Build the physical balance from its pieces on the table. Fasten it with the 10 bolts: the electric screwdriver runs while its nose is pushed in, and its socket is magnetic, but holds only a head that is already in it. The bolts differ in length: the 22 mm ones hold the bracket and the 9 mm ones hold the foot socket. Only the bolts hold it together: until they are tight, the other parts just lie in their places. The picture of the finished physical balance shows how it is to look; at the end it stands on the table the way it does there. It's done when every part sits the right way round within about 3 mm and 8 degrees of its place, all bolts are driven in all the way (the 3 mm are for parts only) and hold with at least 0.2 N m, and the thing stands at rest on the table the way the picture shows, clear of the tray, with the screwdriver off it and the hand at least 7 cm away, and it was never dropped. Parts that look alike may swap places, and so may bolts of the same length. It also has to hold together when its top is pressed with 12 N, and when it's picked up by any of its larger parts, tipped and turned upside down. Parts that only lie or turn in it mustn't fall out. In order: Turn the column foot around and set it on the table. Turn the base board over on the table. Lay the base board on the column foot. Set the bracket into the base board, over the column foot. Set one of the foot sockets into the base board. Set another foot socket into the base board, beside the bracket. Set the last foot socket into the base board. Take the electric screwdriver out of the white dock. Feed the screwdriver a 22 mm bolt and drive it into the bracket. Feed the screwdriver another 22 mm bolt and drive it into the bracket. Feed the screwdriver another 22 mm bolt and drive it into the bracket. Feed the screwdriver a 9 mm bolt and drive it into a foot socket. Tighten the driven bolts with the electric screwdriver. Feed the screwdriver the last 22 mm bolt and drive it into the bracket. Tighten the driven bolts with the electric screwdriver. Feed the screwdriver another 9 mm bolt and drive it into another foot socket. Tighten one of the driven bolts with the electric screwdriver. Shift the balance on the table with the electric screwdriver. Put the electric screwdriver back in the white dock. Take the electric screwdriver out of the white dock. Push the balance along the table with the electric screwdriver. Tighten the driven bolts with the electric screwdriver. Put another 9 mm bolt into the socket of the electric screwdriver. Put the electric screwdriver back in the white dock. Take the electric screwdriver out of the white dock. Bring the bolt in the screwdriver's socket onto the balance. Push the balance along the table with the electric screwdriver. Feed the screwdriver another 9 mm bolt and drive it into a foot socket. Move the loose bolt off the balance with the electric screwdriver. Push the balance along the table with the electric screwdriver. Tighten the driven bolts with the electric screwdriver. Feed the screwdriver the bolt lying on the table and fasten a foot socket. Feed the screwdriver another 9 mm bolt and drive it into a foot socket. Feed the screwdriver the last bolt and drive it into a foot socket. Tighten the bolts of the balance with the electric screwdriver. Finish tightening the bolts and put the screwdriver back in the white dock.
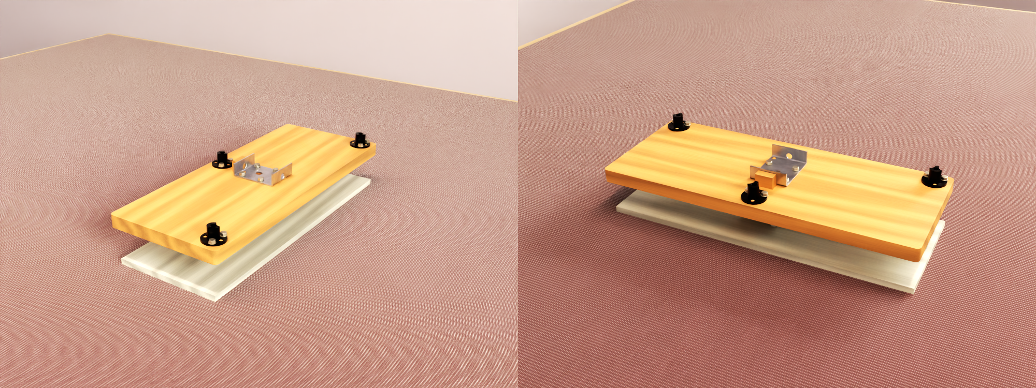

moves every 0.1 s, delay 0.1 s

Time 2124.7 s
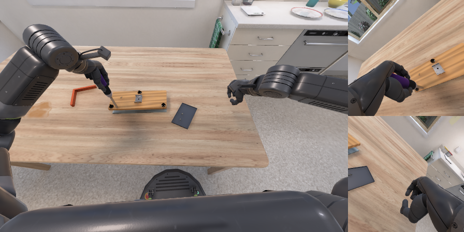C558 R564601334499600500493500600002t518534607i518560608m507543574r490540566l479539560e630541264 L426585338497600492519493402022t515472623i523436625m505434624r490457556l478458550e378568269 E497553

L499485494
L498484503m500510496
L495488514
L494494522
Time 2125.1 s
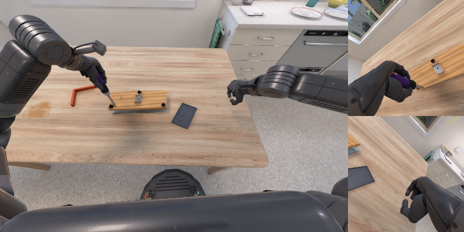C558 R564601334499600500493500600002t518534607i518560608m507543574r490540566l479539560e630541264 L425580338498600492519493402022t515472623i524436625m506434625r490457556l478458550e378566269 E497553

L492498526
L491499527
L491498527
L491497526
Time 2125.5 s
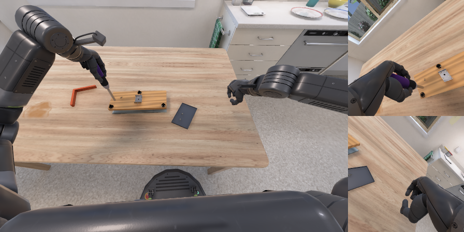C558 R564601334499600500493500600002t518534607i518560608m507543574r490540566l479539560e630541264 L422580348498600492519492402022t515472623i524436625m506434625r490457556l478458550e381566274 E497553

L491496526
L491497525e508494510
L493497521
L495497514
